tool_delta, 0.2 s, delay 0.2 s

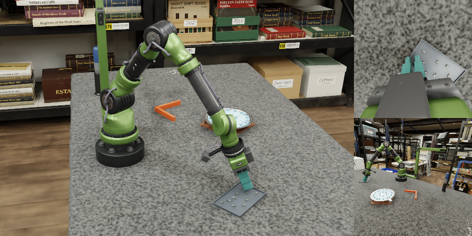R 221 752 1122, 37 93 2, 6 0 -100, 12. Camera 1534, 0 43 90, 100 -1 0

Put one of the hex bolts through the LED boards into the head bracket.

R500500500500500500508
